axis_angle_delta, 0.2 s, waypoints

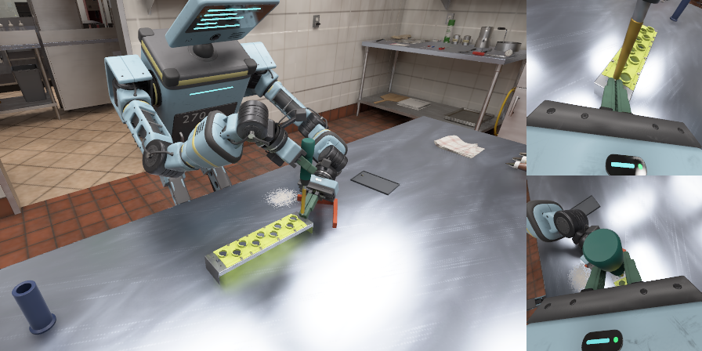R 657 10 215, 17 70 -69, 97 -24 0, 29. L 652 17 56, 31 -83 -46, -94 -35 0, 2. Base. Camera 1175 -518 601, -70 52 -49, 60 80 0

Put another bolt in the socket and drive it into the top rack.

right position: 0.0 0.0 0.0; rotation: 0.00 0.00 1.00 8.5; gripper: 0.0
left position: -0.1 0.0 -0.4; rotation: 0.82 0.52 -0.25 0.5; gripper: 0.0
base: 0.0 0.0 0.0
